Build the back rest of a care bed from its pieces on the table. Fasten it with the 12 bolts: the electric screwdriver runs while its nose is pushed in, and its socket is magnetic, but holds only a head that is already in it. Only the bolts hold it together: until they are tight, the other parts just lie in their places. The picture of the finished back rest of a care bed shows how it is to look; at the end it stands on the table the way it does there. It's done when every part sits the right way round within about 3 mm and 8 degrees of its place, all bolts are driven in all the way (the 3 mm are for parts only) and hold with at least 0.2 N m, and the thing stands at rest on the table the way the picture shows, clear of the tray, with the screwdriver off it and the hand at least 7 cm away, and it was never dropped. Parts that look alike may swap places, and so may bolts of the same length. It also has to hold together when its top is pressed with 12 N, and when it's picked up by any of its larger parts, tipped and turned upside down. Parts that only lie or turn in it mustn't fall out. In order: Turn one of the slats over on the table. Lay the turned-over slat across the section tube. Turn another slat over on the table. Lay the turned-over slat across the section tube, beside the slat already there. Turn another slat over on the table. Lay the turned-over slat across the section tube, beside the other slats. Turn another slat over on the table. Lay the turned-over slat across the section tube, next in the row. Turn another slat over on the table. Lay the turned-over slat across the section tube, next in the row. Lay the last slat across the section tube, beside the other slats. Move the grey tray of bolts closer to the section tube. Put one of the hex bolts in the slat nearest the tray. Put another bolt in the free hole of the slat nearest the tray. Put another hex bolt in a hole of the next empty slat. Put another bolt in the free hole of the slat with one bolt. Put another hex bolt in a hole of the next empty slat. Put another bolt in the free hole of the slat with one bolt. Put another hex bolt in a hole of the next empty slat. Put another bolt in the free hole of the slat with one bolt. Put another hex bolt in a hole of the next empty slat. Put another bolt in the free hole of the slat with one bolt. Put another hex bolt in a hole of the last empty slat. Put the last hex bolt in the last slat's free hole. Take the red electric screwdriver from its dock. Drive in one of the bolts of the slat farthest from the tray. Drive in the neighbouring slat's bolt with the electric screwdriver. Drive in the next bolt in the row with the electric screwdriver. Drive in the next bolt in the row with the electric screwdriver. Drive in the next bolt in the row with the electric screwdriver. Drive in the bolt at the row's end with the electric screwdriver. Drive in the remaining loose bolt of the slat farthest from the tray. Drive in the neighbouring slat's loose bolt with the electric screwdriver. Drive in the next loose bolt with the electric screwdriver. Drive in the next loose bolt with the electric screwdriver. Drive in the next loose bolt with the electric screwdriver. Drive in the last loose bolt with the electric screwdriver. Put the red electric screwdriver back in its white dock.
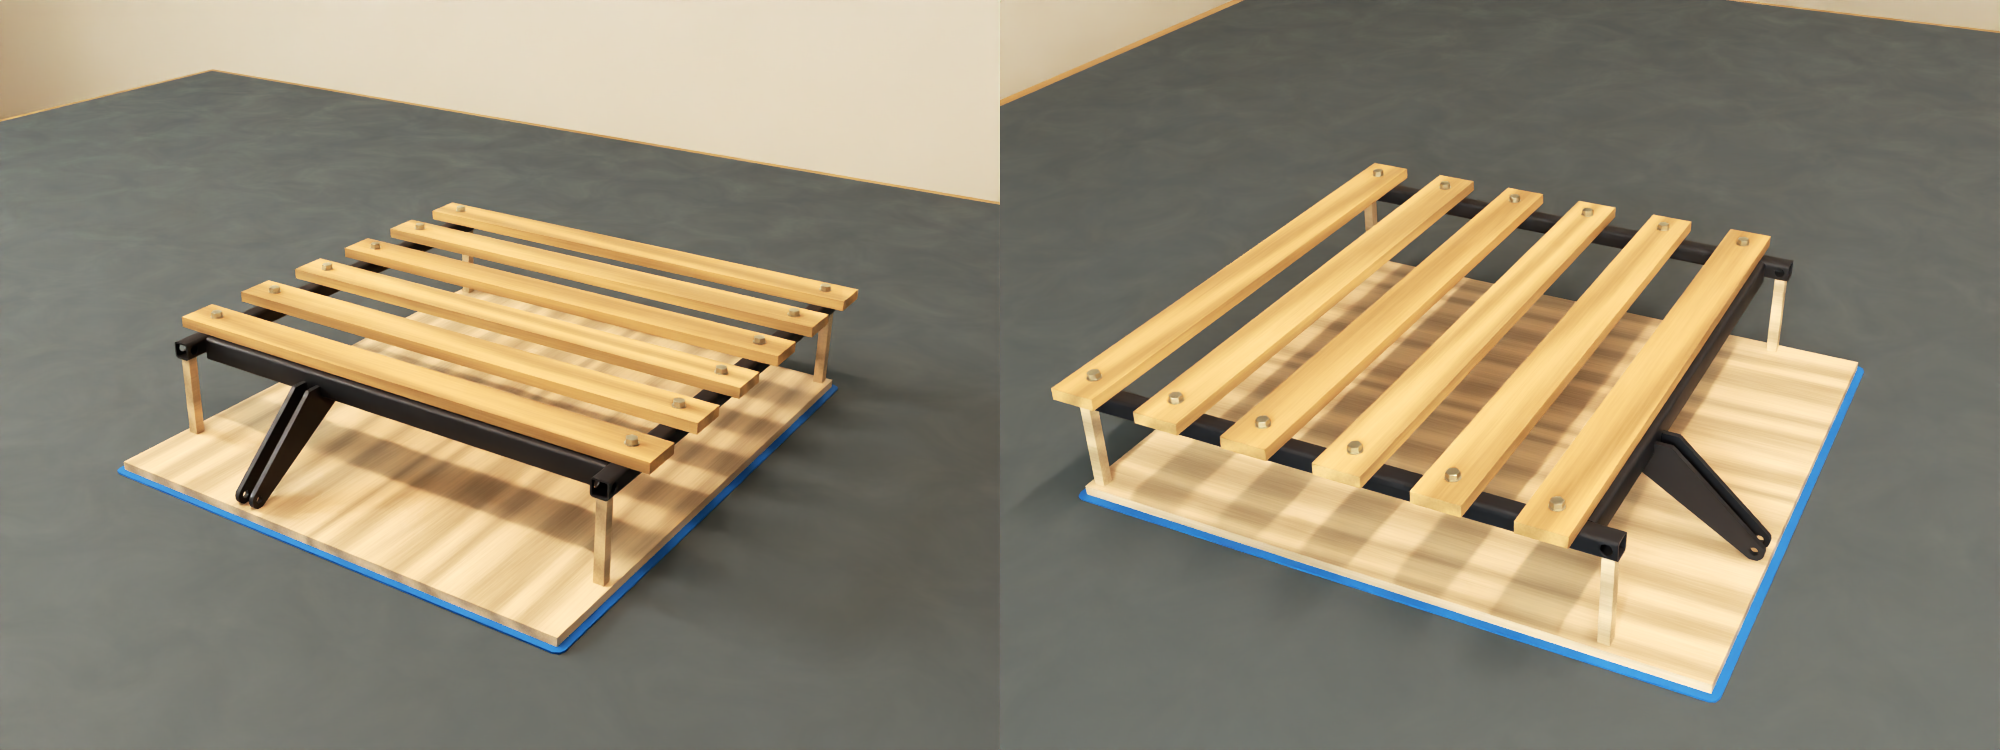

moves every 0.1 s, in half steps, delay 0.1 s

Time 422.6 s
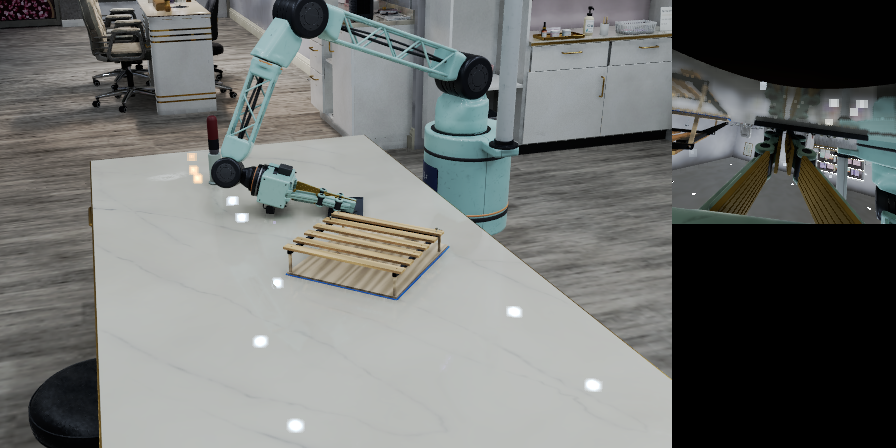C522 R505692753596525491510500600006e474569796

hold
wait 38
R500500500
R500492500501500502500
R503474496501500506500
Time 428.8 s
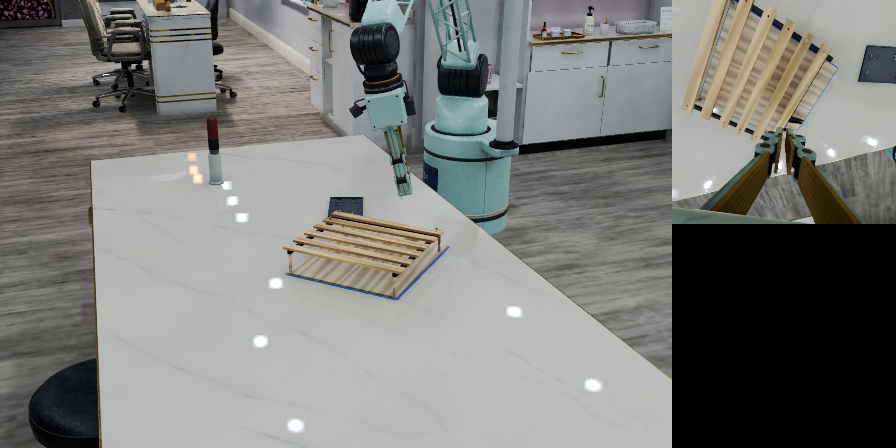C522 R539656684518598503513494599006e559511776

R532544437502500533500
R525548450501500527500
R514540472498500517500
R506526490499498510500
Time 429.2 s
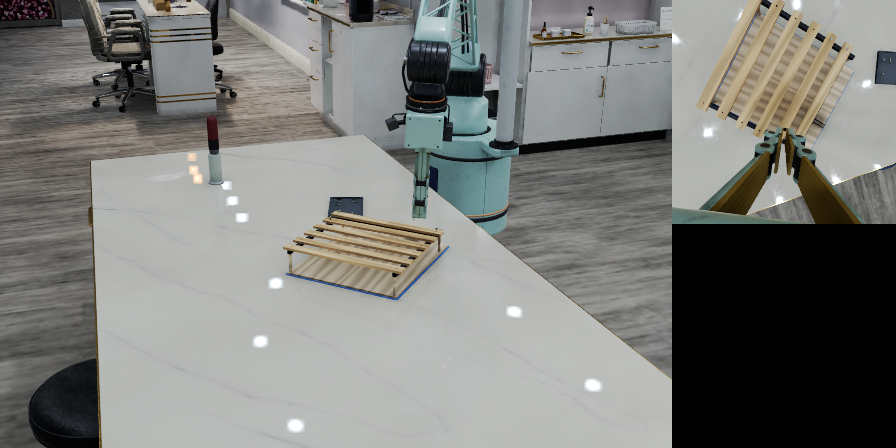C522 R546664670496600507514493599006e573519763

hold
R500508500498500501500
hold
hold
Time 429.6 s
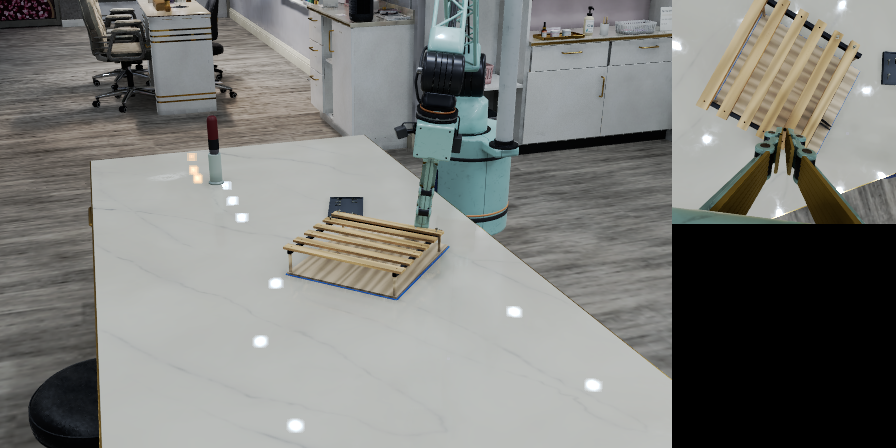C522 R547668668491599507514494599006e575521761

hold
hold
hold
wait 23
R506502499
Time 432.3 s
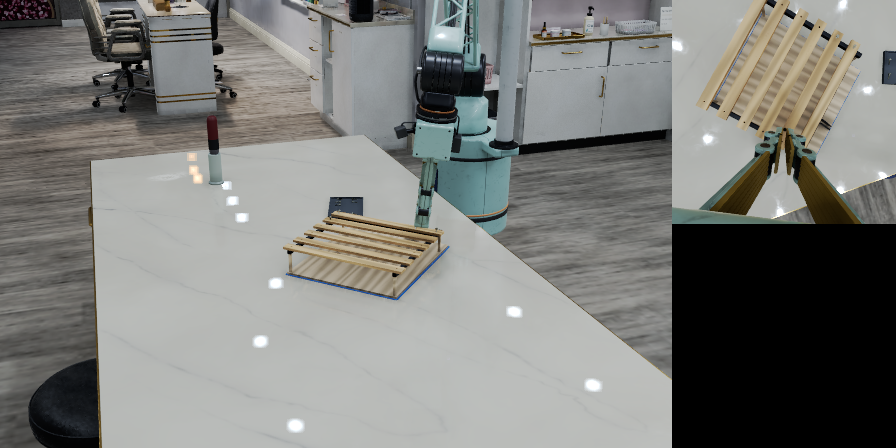C522 R547668669492599506514495599006e575521761

R513506499
R522510499
R526510497
R528512496
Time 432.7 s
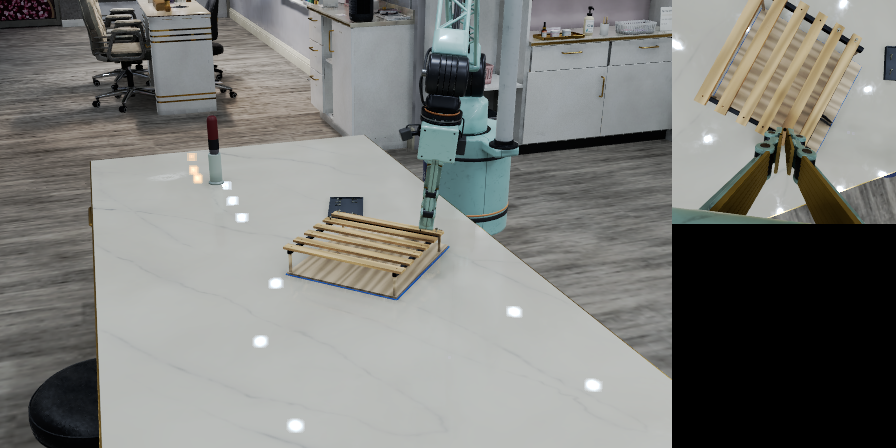C522 R551669668492599507514495599006e576521760

R523514496
R517512498
R508508498
R503504501
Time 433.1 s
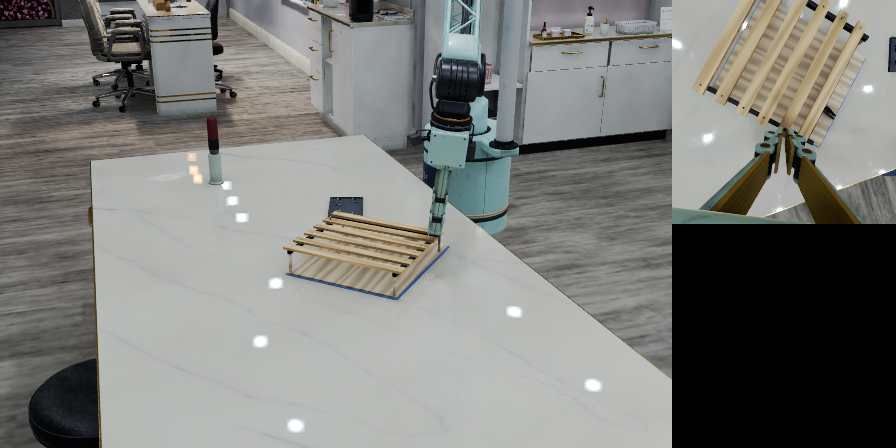C522 R555672668491599507514495599006e579522759

hold
R500500500
hold
hold
hold
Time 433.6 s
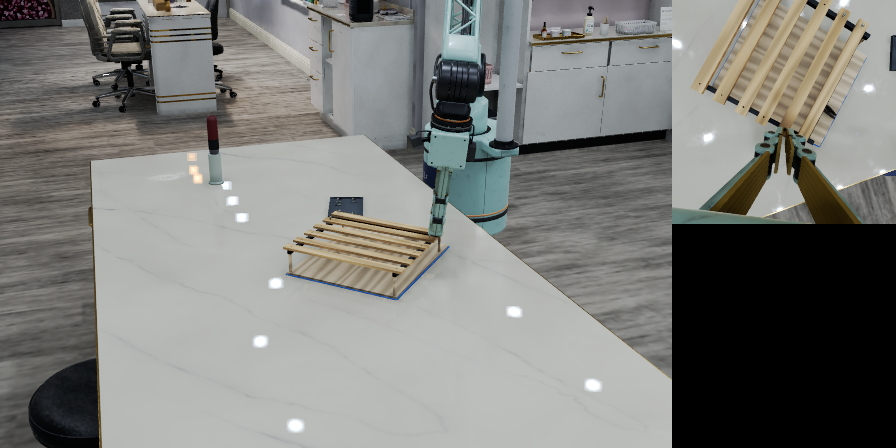C522 R555672668492599506514495599006e579522759

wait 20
R500504500
R500506500
R499508498
R499506498
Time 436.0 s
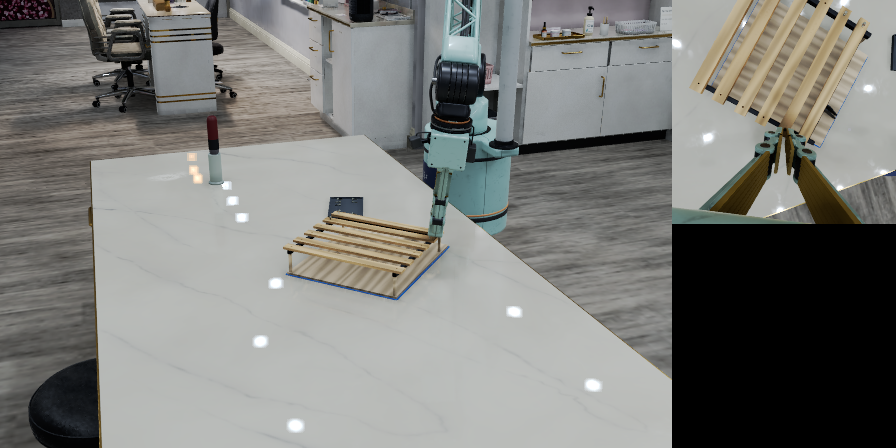C522 R555673668492599506514495599006e579523758

hold
hold
hold
hold
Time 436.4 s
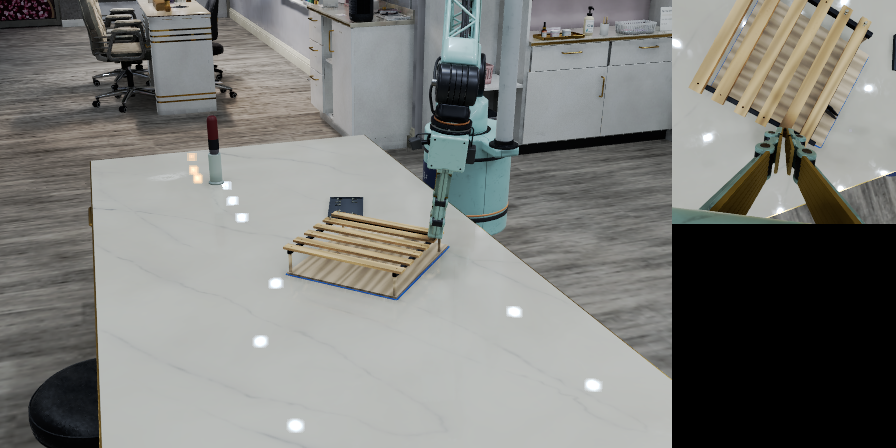C522 R555674667492599506514495599006e579523758

hold
hold
hold
hold
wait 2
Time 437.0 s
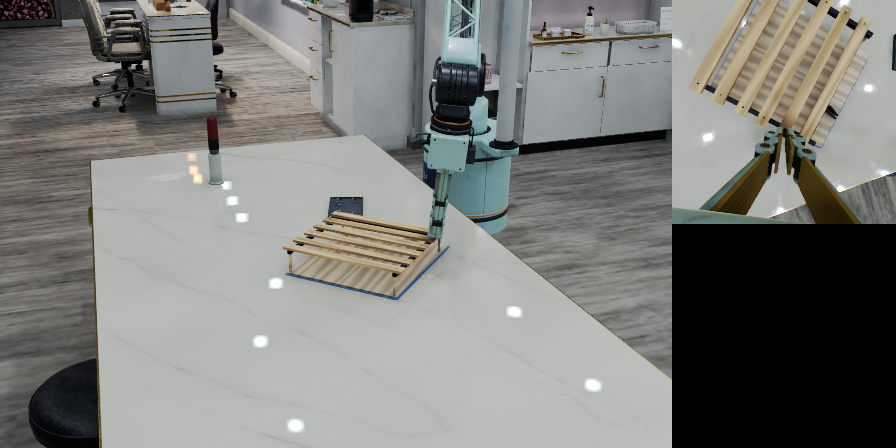C522 R555674667492599506514495599006e579523758

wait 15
R498502496
R498504496
R497504499
R498502501
R500502500
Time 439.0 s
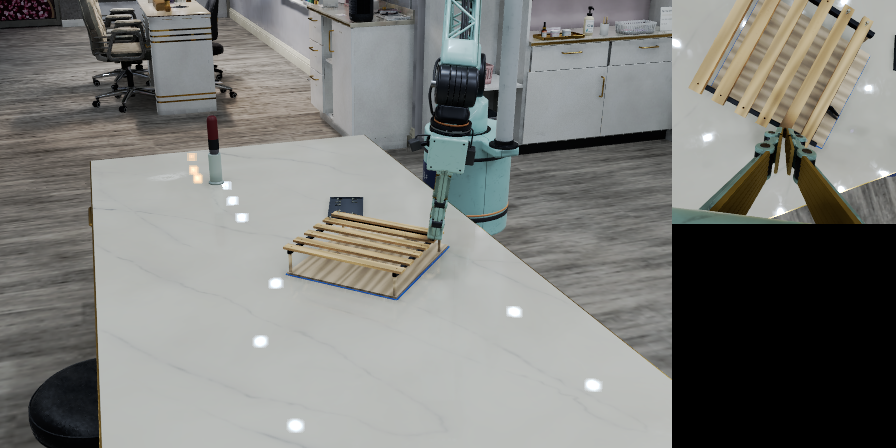C522 R555675667492599507514495599006e578524758

hold
R500502500
R500502500
R500502500
